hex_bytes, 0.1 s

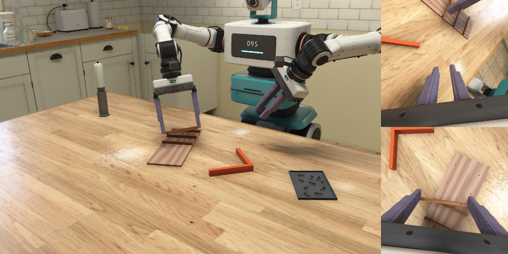R -47 439 1164, 14 93 -34, -99 12 -8, 107. L 217 386 1150, -48 78 40, -28 -57 77, 24. Base. Camera 1275, -1 35 94, 100 3 0

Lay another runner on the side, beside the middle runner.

86985E87F76E7CF8B236B78A71976E8617D58BBCF5800800800
